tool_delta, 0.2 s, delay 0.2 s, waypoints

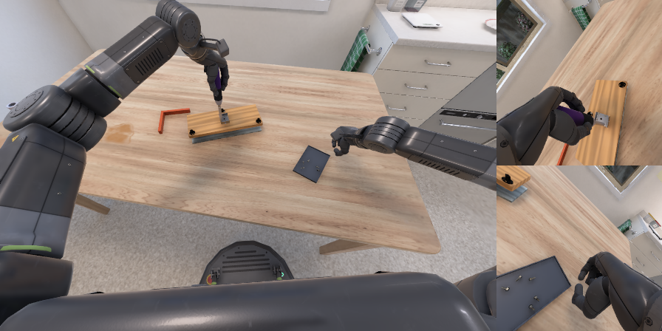R 324 498 382, -1 100 0, 7 0 100, 1, tips 17 36 106, 18 59 108, 7 44 74, -10 40 66, -21 39 60. L -104 350 531, -9 100 -5, -49 -8 -87, 26, tips 23 -28 123, 24 -65 124, 7 -71 125, -11 -43 56, -22 -42 51. Base. Head -3 53. Camera 555, 0 85 53, 100 0 0

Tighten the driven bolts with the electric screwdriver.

R500501500500501500499t500500500i500500500m500500500r500500500l500500500 L500500501500500499498t497499499i500500500m500502500r500500499l501501501 B500501500
